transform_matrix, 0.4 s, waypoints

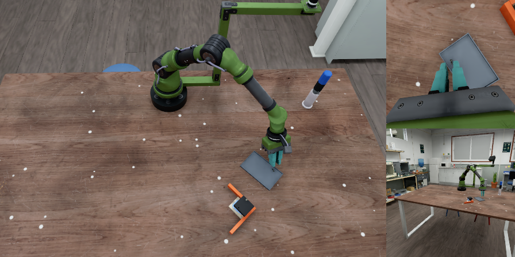R 368 416 59, 40 14 -91, 33 -94 0, 14. Camera 773 56 1013, -51 4 -86, 4 100 2
matrix: 0.856 0.328 0.399 0.368 0.297 -0.945 0.140 0.416 0.423 -0.001 -0.906 0.059; gripper: 0.014

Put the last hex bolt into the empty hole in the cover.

matrix: 0.865 0.301 0.402 0.394 0.273 -0.954 0.128 0.425 0.422 -0.001 -0.907 0.020
